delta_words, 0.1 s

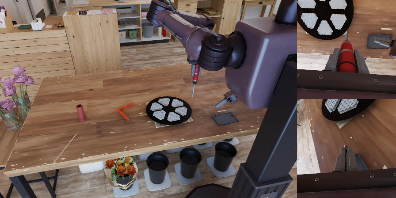R 434 793 1046, -77 62 -15, 16 42 89, 2. L 268 557 1046, 0 100 0, 98 0 20, 29. Base. Camera 1644, -1 58 82, 100 1 0

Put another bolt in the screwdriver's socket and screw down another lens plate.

R left 20 up 9 away 7 tipaway 7 ccw 6 tipleft 12 close 2 L up 1 close 29
